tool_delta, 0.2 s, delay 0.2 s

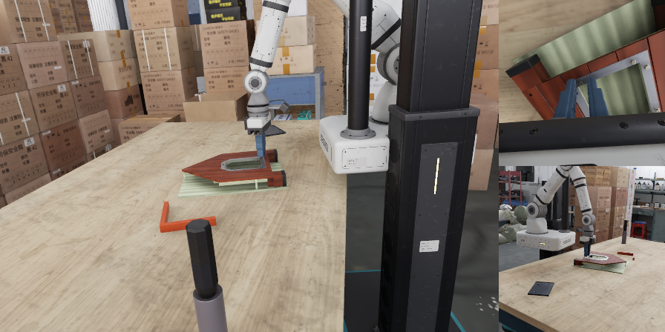R 10 363 1108, 0 100 0, -29 0 -96, 14. Base. Camera 427, -3 34 94, 100 8 0

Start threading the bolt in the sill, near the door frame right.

R500499504500500500500 B500500500
